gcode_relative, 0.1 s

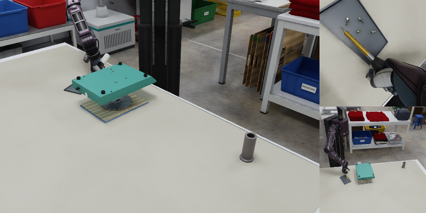R 356 -271 21, 6 69 -72, -50 -60 -62, 0, tips 29 53 86, 17 31 58, 5 29 58, -8 26 55, -18 25 53. Base. Camera 1779 8 705, -86 0 -51, -1 100 1

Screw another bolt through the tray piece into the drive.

G91 G1 X0.5 Y-1.8 Z0.0 A0.1 B-0.2 C0.5 S0.0
